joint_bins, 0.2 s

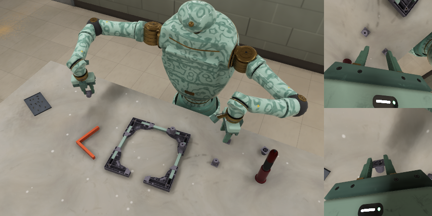R joints 114 79 -101 102 -124 115 132, 454 -458 75, -15 0 -99, -53 84 8, 32. L joints 90 63 -58 119 143 -130 41, 468 278 148, 0 -12 -99, -88 -47 5, 50. Torso joints 177. Base. Camera 1241 361 1134, -60 -30 -74, -44 90 0

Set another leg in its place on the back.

125 114 134 123 154 124 113 51 135 111 127 115 130 130 129 116 129 128 128 128
